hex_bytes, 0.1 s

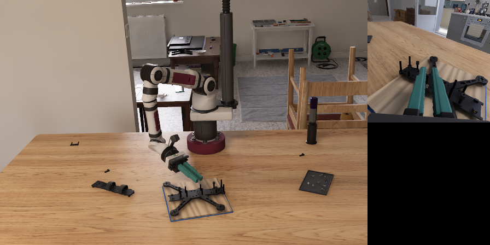R 4 766 1317, 62 24 -75, -77 -2 -64, 10. Camera 830, -2 38 92, 100 6 0

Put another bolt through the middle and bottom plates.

8427F380682D8047E5DFF
